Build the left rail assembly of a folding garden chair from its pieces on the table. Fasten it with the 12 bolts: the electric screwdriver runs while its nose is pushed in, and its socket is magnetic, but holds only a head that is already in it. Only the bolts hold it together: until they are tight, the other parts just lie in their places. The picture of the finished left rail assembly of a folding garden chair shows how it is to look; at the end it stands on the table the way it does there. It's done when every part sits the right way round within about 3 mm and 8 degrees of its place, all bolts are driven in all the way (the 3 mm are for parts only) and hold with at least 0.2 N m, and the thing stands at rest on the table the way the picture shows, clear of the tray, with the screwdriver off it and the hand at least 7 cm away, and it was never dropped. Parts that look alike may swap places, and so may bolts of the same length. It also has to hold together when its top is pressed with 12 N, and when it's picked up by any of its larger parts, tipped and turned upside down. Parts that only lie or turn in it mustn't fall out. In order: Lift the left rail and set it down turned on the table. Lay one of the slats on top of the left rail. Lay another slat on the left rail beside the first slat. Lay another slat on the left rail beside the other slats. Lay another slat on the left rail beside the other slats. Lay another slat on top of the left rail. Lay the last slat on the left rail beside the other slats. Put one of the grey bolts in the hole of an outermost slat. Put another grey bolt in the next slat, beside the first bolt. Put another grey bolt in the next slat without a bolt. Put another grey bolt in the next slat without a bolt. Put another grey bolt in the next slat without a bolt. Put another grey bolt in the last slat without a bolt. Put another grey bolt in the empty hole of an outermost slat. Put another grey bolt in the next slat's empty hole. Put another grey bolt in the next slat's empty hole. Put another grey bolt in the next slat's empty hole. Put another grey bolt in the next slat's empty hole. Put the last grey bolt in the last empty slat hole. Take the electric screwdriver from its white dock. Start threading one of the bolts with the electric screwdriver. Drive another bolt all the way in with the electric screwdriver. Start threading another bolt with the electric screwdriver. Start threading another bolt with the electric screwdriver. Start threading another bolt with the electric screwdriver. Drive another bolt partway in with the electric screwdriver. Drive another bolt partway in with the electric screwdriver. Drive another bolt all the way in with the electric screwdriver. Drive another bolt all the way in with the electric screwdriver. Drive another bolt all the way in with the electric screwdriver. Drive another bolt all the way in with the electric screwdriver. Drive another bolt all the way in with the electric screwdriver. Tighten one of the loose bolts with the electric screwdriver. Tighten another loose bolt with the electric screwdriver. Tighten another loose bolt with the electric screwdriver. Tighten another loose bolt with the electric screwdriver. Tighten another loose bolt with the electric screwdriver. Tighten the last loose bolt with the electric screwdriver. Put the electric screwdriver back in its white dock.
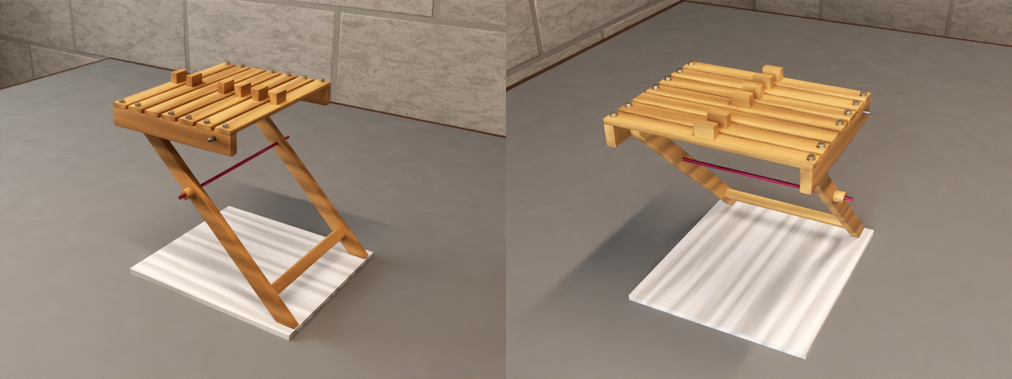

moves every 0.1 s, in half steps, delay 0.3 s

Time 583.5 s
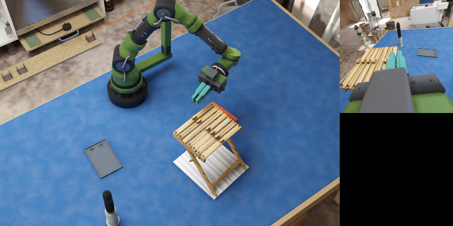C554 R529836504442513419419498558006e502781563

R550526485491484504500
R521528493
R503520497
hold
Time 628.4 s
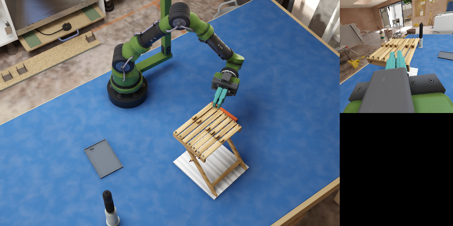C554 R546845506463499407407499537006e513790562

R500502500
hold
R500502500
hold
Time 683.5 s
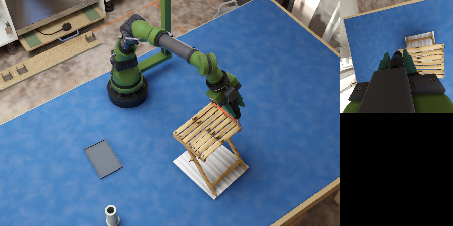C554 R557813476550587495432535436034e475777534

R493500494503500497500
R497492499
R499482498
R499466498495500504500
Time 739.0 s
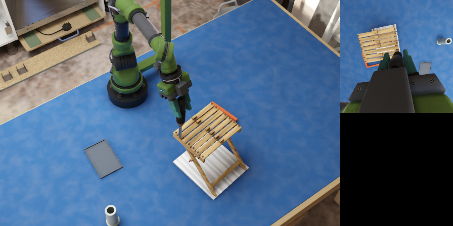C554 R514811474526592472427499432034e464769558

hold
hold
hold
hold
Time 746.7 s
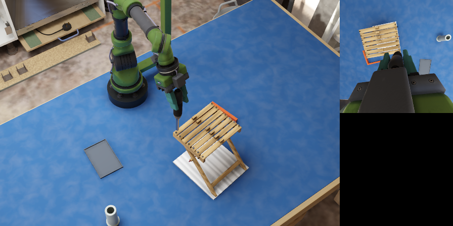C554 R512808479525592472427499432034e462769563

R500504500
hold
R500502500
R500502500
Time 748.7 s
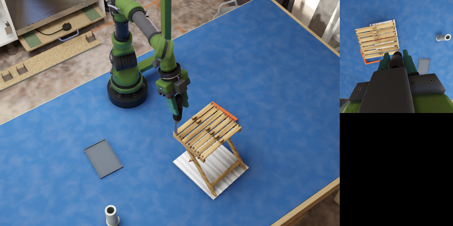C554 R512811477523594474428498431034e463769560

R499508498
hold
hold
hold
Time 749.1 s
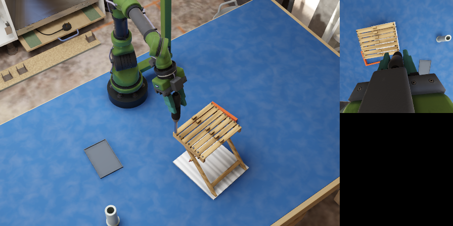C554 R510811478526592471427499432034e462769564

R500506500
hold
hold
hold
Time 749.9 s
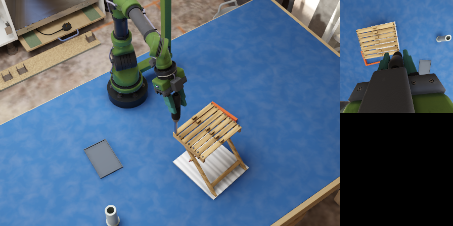C554 R511811478526592471427499432034e462769564

hold
hold
hold
hold
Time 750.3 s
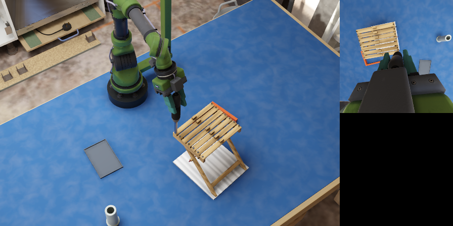C554 R511811478526592471427499432034e462769564

hold
hold
hold
hold
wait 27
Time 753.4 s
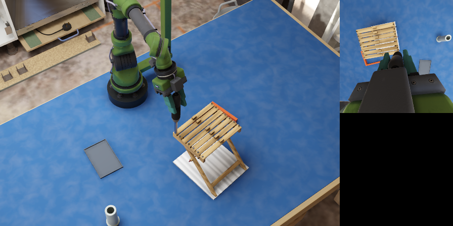C554 R511811478526592471427499432034e462769564

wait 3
R500504500
R500498500501500502500
R508498508496500506500
R518500516487500515500
R529502527479500522500
R533504531477500527500
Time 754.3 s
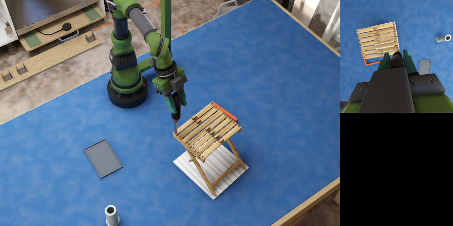C554 R511811478525592471427498432034e462769564

R537508534475500528500
R537512534475500528500e509500511
R534516533477500527500
R528516529481500521500
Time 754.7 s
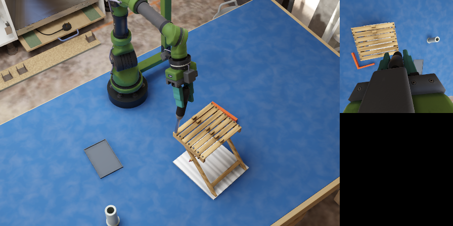C554 R517811484510590457429476434034e462769567

R522512521487500515500
R514504511494500507500
R506496504499500503500
R503490501
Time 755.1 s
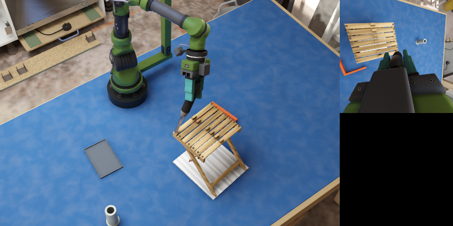C554 R524814491493581441436451441034e463769568

R501476502502500499500
R501458502507500495500
R507454506509500490500
R515462515510500487500
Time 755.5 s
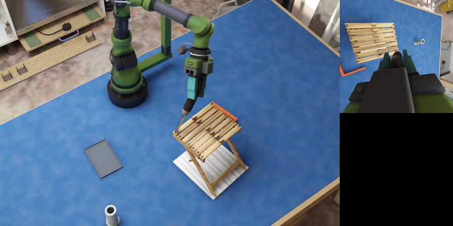C554 R525814492492580440437449441034e464769567

R523472523511500486500
R530478528515500485500
R534484533516500482500
R537490534516500482500
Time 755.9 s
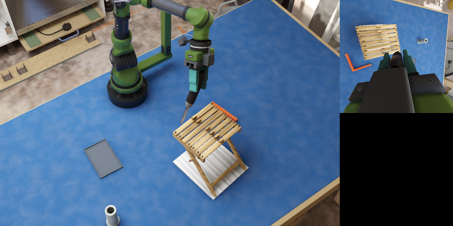C554 R527805494498584446433459438034e464769567

R536498532516500482500
R533502531518500481500
R530506528516500482500
R524508525514500483500
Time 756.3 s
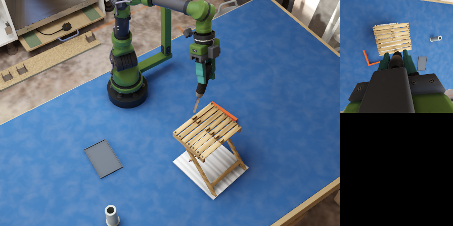C554 R535802501509590457429476434034e465769565

R516512517511500486500
R508512508509500490500
R503510503506500493500
R500508500
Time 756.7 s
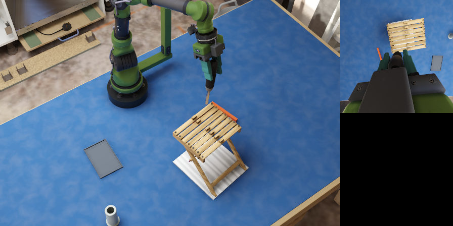C554 R541804507521592468427493432034e465769565

R500506500
R500504500
R501502502
hold
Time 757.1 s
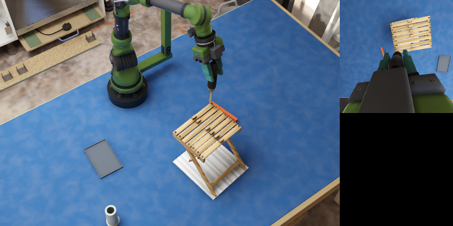C554 R541807507525592471427499432034e464769566

hold
hold
hold
hold
hold
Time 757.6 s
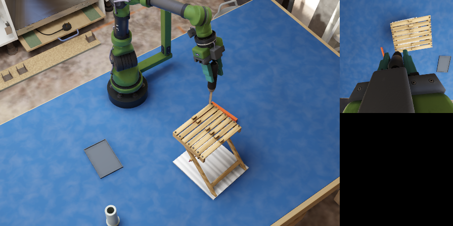C554 R541807507525592471427498432034e464769566

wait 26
R503500503
R507502506
R508502508
R507502506
R507502506
R504504505
hold
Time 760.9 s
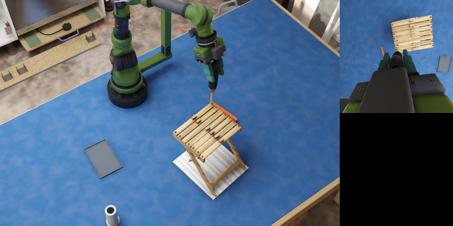C554 R543808508525592471427498432034e464769566

R501502502
R501502502
R500504500
hold
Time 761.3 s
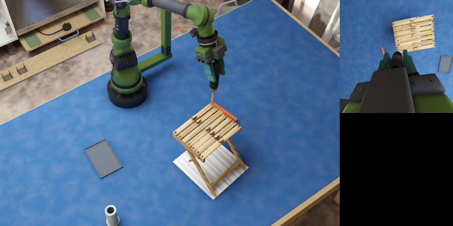C554 R543809509525592471427498432034e464769566

R499502498
R499504498
R499506498
hold
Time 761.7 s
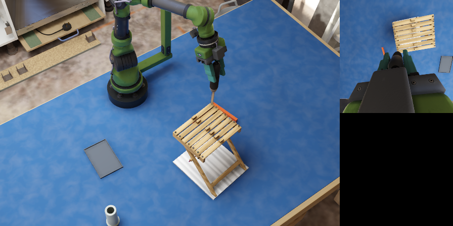C554 R544809509525592471427498432034e464769566

R499508498
hold
R499508498
R500510500
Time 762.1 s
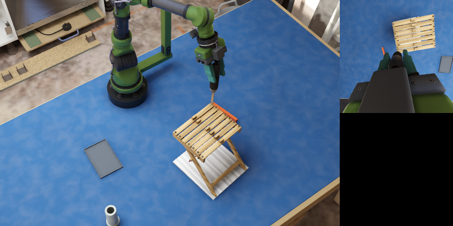C554 R543810509525592471427499432034e464769566

R500510500
R500510500
hold
R499510498
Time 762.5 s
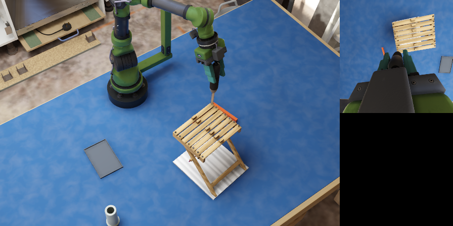C554 R543810509525592471427499432034e464769566

hold
hold
hold
hold
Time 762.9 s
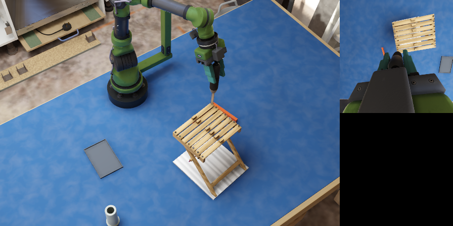C554 R544811509525592471427499432034e464769566

hold
hold
hold
hold
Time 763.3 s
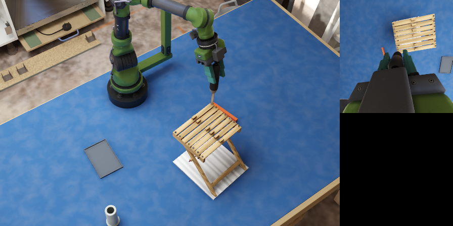C554 R544811509525592471427499432034e464769566

hold
hold
hold
hold
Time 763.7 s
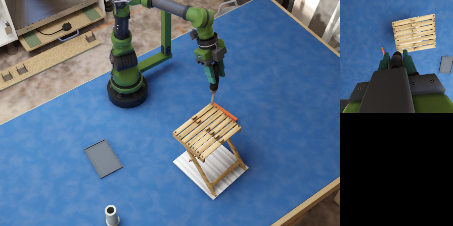C554 R544811509525592471427499432034e464769566

hold
hold
R500506500
hold
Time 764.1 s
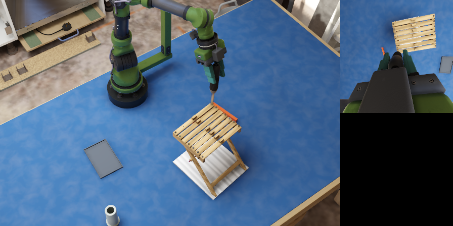C554 R544811509525592471427499432034e464769566

hold
hold
R500508500
hold
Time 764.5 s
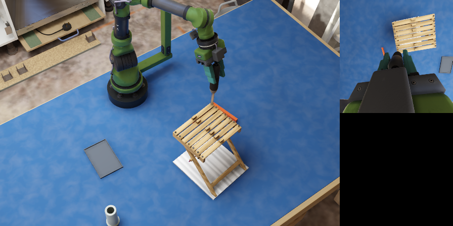C554 R544811509525592471427499432034e464769566

R499508498
hold
hold
R500508500
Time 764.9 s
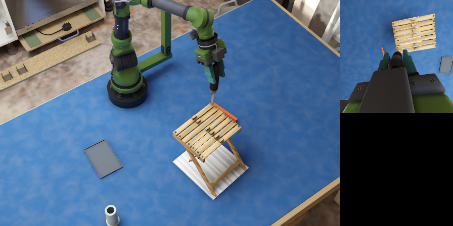C554 R544811509525592471427499432034e464769566

R500510500
hold
hold
hold
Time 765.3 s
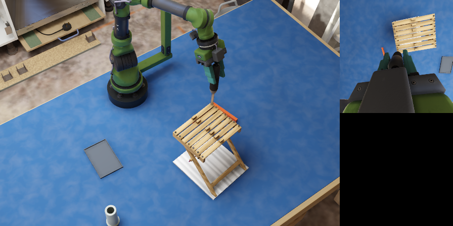C554 R544811509525592471427499432034e464769566

hold
R500510500
hold
hold
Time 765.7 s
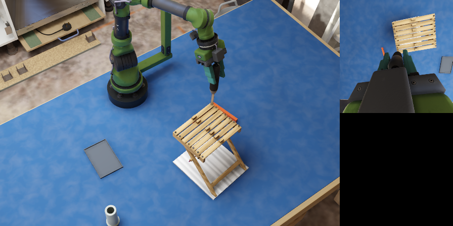C554 R544811509525592471427499432034e464769566

hold
hold
hold
hold
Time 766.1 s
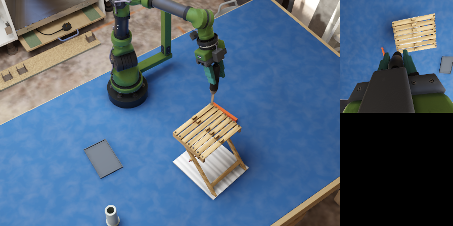C554 R544812509525592471427498432034e464769566

hold
hold
R497508499
hold
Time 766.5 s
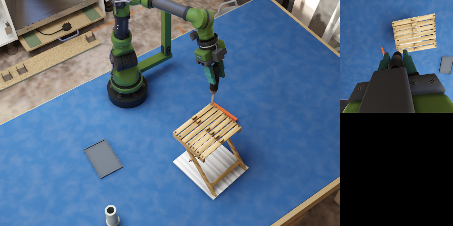C554 R544812509525592471427498432034e464769566

hold
hold
hold
hold
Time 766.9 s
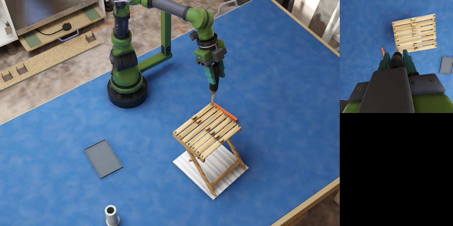C554 R544812509526592471427499432033e464769567

hold
hold
hold
hold
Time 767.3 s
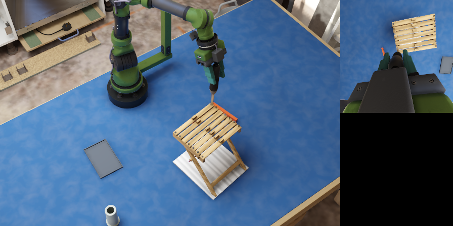C554 R544812509526592471427499432033e464769567

hold
hold
hold
hold
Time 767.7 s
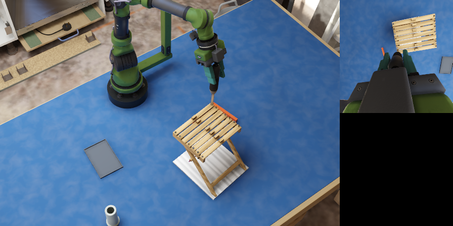C554 R544812509526592471427499432033e464769567

R500506500
R500500500
R494496496504500498500
R484500487511500491500
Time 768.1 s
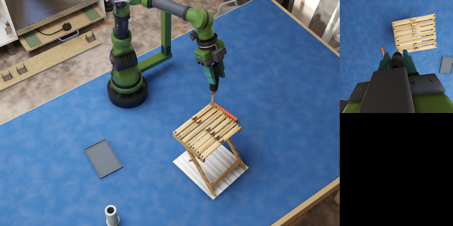C554 R544812509526592471427499432033e464769567

R473502477519500483500
R465506469523500477500
R461508467526500474500
R462514464526502474500
